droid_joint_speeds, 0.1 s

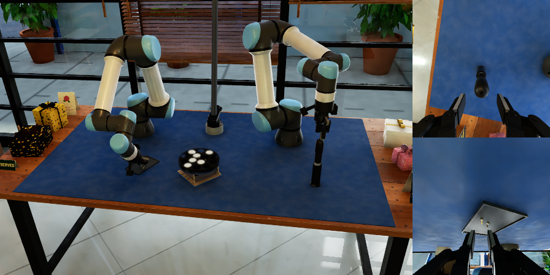R joints -1 23 107 89 89 2, 450 -284 814, -65 3 -76, -5 -100 0, 23. L joints -37 -14 113 99 90 -112, 449 542 1036, -1 -1 -100, -97 -26 1, 55. Camera 2000 385 1867, -85 -19 -49, -19 98 -4

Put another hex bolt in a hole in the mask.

[-0.11, 0.02, 0.13, 0.15, -0.15, 0.18, 0.81, 0.00, 0.00, 0.00, 0.00, 0.00, 0.00, 0.36]
